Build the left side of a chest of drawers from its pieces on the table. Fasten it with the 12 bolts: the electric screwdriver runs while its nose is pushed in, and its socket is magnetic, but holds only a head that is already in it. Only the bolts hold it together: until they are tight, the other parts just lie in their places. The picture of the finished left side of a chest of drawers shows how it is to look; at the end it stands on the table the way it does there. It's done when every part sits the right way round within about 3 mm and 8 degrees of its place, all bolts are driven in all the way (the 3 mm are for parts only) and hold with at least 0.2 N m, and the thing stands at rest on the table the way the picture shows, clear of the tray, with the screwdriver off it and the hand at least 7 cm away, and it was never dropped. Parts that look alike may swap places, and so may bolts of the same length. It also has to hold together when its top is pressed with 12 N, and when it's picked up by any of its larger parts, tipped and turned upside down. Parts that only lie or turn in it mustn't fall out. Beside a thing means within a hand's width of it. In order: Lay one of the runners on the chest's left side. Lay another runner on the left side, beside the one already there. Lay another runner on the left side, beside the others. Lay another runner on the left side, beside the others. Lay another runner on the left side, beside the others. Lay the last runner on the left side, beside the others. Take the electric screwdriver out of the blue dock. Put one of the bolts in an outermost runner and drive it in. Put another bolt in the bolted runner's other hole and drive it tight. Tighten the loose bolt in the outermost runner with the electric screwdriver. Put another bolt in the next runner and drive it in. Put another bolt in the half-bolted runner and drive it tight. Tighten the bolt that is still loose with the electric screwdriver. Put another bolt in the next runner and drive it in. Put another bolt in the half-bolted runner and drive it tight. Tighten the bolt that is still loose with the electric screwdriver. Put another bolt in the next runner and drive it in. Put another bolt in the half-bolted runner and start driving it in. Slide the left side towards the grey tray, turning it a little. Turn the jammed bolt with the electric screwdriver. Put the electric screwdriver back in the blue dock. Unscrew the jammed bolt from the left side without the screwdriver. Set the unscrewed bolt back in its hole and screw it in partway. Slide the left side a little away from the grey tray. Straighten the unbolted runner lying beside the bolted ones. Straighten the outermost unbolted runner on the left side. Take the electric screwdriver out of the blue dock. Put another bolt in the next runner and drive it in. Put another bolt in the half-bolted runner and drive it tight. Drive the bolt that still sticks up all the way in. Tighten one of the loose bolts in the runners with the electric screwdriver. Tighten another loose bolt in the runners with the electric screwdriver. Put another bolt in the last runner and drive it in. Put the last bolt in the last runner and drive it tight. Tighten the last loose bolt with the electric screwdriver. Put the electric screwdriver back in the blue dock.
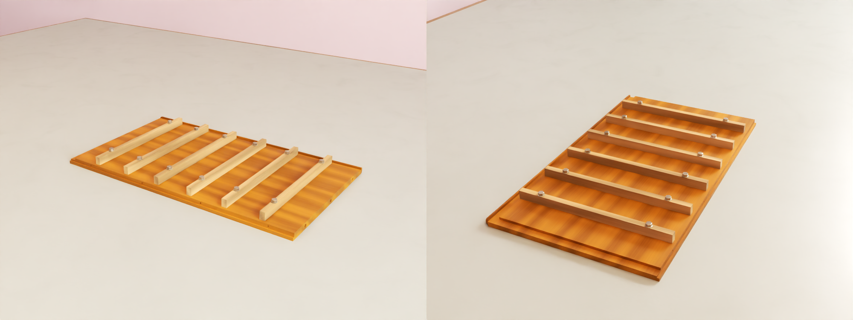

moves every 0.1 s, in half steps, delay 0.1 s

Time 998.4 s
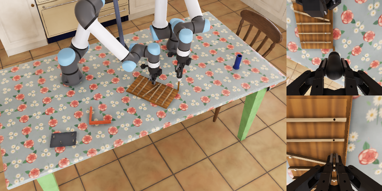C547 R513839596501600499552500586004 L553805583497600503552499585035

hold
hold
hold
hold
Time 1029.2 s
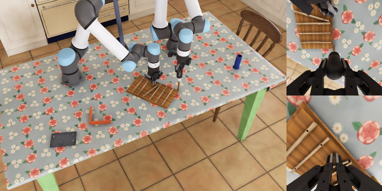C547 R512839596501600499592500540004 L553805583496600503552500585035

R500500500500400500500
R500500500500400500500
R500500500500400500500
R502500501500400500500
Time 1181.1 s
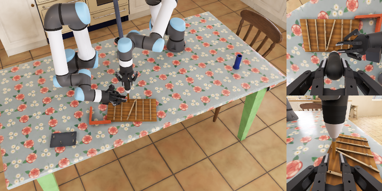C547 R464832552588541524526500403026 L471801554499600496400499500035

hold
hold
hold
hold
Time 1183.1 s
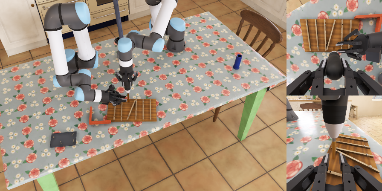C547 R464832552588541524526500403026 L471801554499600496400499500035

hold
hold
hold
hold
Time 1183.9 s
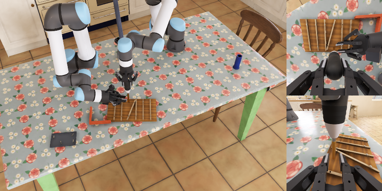C547 R464832552588541524526500403026 L471801554499600496400499500035

hold
hold
hold
hold
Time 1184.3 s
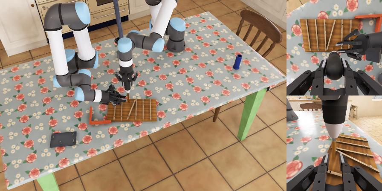C547 R464832552588541524526500403026 L471801554499600496400499500035

hold
hold
hold
hold
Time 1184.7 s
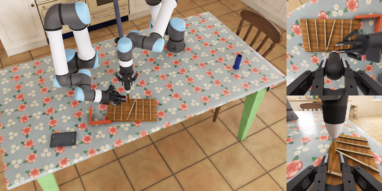C547 R464832552588541524526500403026 L471801554499600496400499500035

hold
hold
hold
hold
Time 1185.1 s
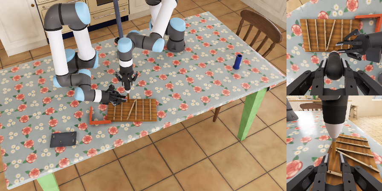C547 R464832552588541524526500403026 L471801554499600496400499500035

hold
hold
hold
hold
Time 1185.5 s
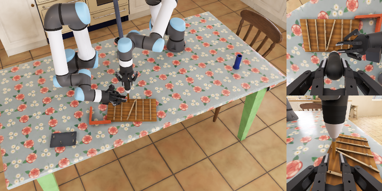C547 R464832552588541524526500403026 L471801554499600496400499500035

hold
hold
hold
L501498498
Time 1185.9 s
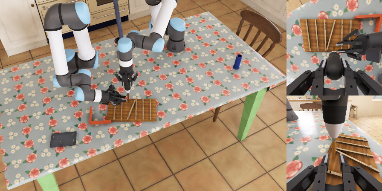C547 R464832552588541524526500403026 L471801554499600496400499500035

L501494498
L501494498
L501496498
L503498499
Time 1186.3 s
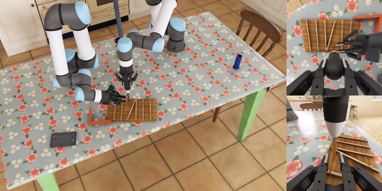C547 R464832552588541524526500403026 L471801554500600496400500500035

L503500499
hold
L500502500
hold
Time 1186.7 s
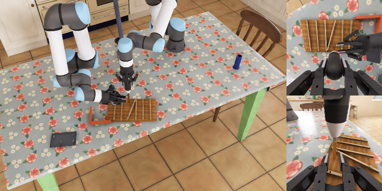C547 R464832552588541524526500403026 L471801554499600496400499500035

L500502500
hold
hold
hold
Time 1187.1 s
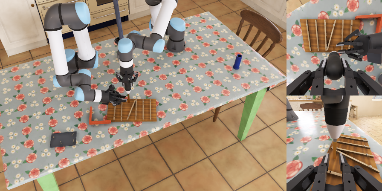C547 R464832552588541524526500403026 L471802554499600496400499500035

hold
hold
hold
hold
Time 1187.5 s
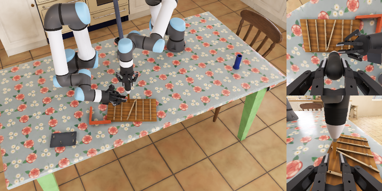C547 R464832552588541524526500403026 L471802554499600496400499500035

hold
hold
hold
hold
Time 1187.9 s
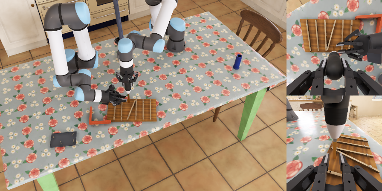C547 R464832552588541524526500403026 L471802554499600496400499500035

hold
hold
hold
hold
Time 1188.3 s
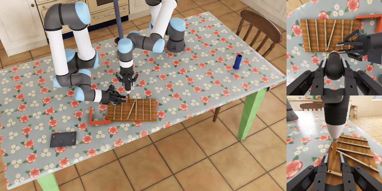C547 R464832552588541524526500403026 L471802554500600496400500500035

hold
hold
hold
hold
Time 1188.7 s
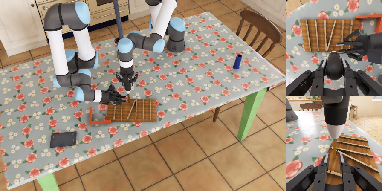C547 R464832552588541524526500403026 L471802554500600496400500500035

hold
hold
hold
hold
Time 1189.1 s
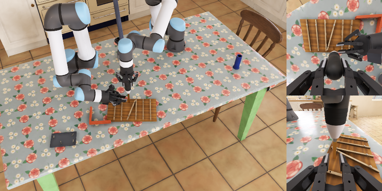C547 R464832552588541524526500403026 L471802554500600496400499500035

hold
hold
hold
hold
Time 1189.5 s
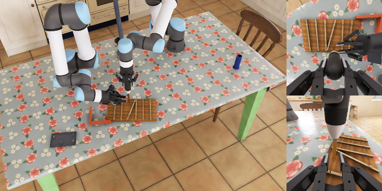C547 R464832552588541524526500403026 L471802554500600496400499500035

hold
hold
hold
hold
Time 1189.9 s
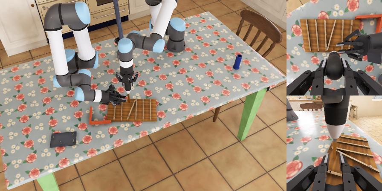C547 R464832552588541524526500403026 L471802554499600496400499500035

hold
hold
hold
hold
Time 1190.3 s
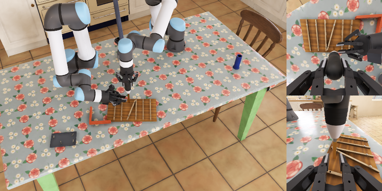C547 R464832552588541524526500403026 L471802554499600496400499500035

hold
hold
hold
hold
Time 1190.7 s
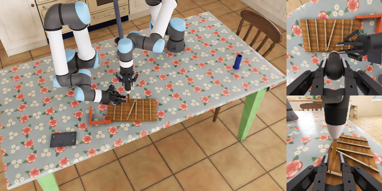C547 R464832552588541524526500403026 L471802554499600496400499500035

hold
L499498497
L502500496
L501502498497508501500
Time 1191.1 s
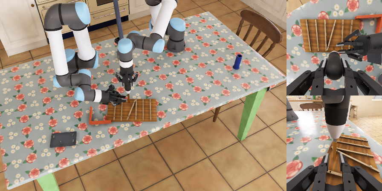C547 R464832552588541524526500403026 L471802553500600496400500500035

L502504501497518501500
L501504503498522499500
L501502503498522499500
L498502504498524499500
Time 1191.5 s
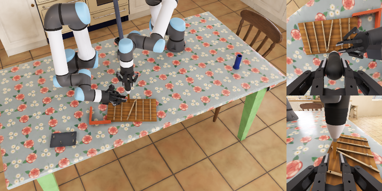C547 R464832552588541524526500403026 L472802554499600496401499512035

L497502501500524500500
L496500500500522500500
L496500498500522500500
L499500497499524502500
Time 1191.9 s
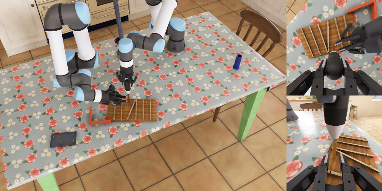C547 R464832552588541524526500403026 L471802554499600496404500530035

L500500496499522502500
L502500496499522502500
L501500498498522504500
L503500499497522503500
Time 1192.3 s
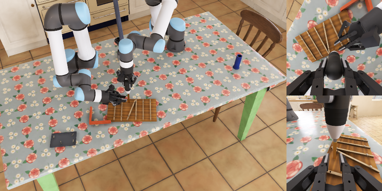C547 R464832552588541524526500403026 L471802553497600497411499546035

L502500501497522501500
L500500500497502501500
L499498502498474499500
L497498501498458499500
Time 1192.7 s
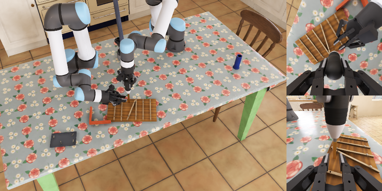C547 R464832552588541524526500403026 L472802554497600497414499551035

L498500499498456499500
L498500499500454500500
L498500499500454500500
L498500499500454500500
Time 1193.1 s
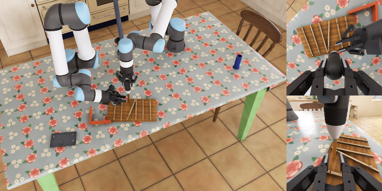C547 R464832552588541524526500403026 L471802554499600496402500518035

L501500498499456502500
L501500498499456502500
L501500498498454499500
L500500500498454499500
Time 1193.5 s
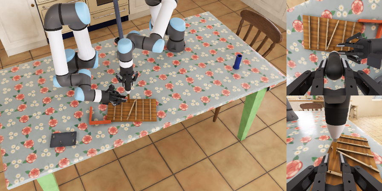C547 R464832552588541524526500403026 L471802553501600496401500484035

L502500501498456499500
L502500501498456499500
L500500500498456499500
L500500500500478500500
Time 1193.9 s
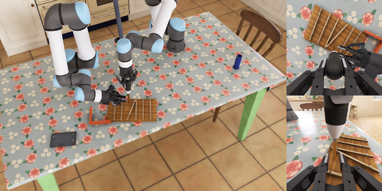C547 R464832552588541524526500403026 L471802554502600496413500451035

L500500500500510500500
L500500500500528500500
L500500500500532500500
L500500500500532500500
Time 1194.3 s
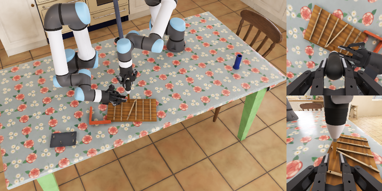C547 R464832552588541524526500403026 L471802554502600496409500458035

L500500500500532500500
L500500500500532500500
L500500500500532500500
L500500500500532500500
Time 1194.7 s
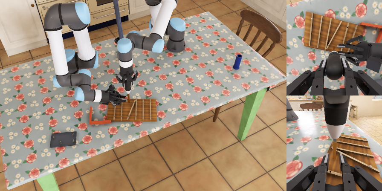C547 R464832552588541524526500403026 L471802554501600496402500481035

L500500500500532500500
L500500500500522500500
hold
hold
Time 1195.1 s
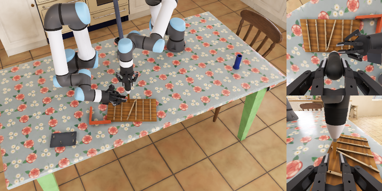C547 R464832552588541524526500403026 L471802554500600496400500500035

hold
hold
hold
hold
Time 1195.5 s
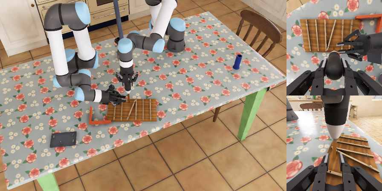C547 R464832552588541524526500403026 L471802554500600496400500500035

hold
hold
hold
hold
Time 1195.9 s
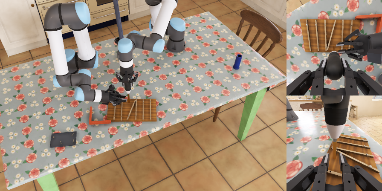C547 R464832552588541524526500403026 L471802554500600496400500500035

hold
hold
hold
hold
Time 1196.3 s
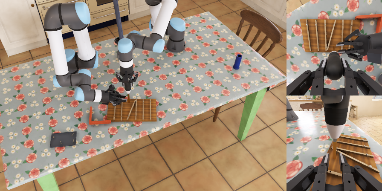C547 R464832552588541524526500403026 L471802554500600496400500500035

hold
hold
hold
hold
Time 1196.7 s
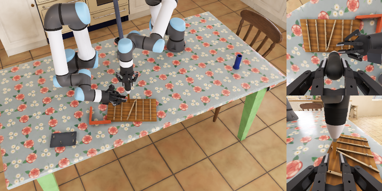C547 R464832552588541524526500403026 L471802554500600496400500500035

hold
hold
hold
hold
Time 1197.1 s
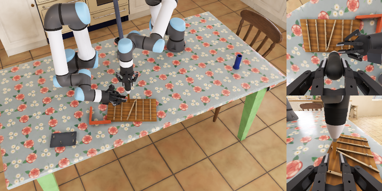C547 R464832552588541524526500403026 L471802554500600496400500500035

hold
hold
hold
hold
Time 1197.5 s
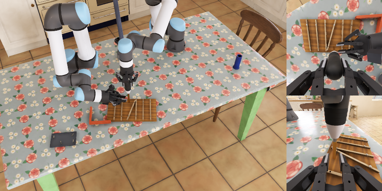C547 R464832552588541524526500403026 L471802554500600496400500500035

hold
hold
hold
hold
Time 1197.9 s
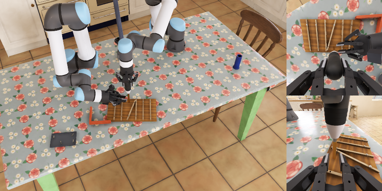C547 R464832552588541524526500403026 L471802554500600496400500500035

hold
hold
hold
hold
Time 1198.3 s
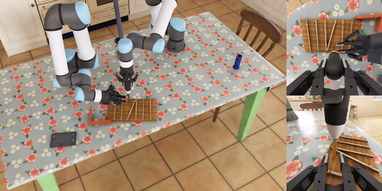C547 R464832552588541524526500403026 L471802554500600496400500500035

hold
hold
hold
hold
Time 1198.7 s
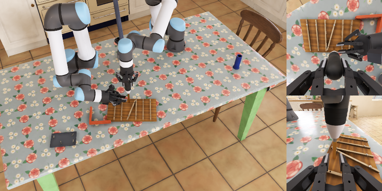C547 R464832552588541524526500403026 L471802554500600496400500500035

hold
hold
hold
hold
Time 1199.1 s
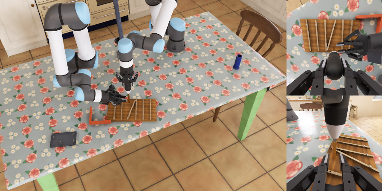C547 R464832552588541524526500403026 L471802554500600496400500500035

hold
hold
hold
hold
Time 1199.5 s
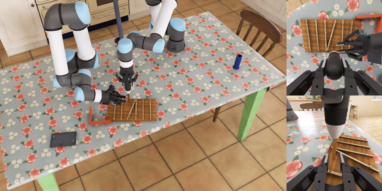C547 R464832552588541524526500403026 L471802554500600496400500500035

hold
hold
hold
hold
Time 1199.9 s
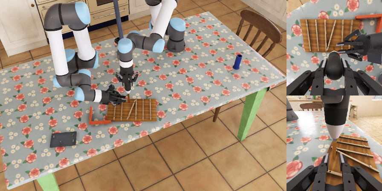C547 R464832552588541524526500403026 L471802554500600496400500500035

hold
hold
hold
hold
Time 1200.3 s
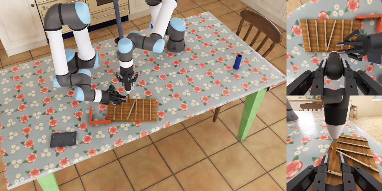C547 R464832552588541524526500403026 L471802554500600496400500500035

hold
hold
hold
hold
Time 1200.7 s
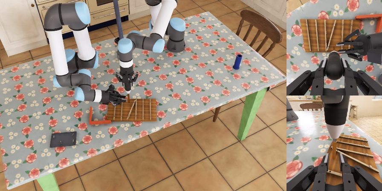C547 R464832552588541524526500403026 L471802554500600496400500500035

hold
hold
hold
hold
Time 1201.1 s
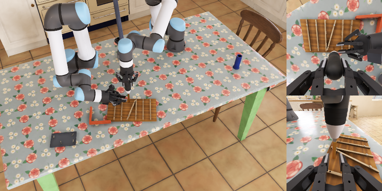C547 R464832552588541524526500403026 L471802554500600496400500500035

hold
hold
hold
hold
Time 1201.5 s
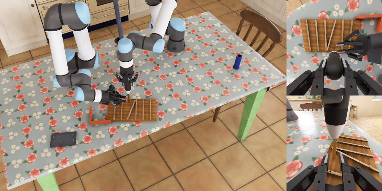C547 R464832552588541524526500403026 L471802554500600496400500500035

hold
hold
hold
hold
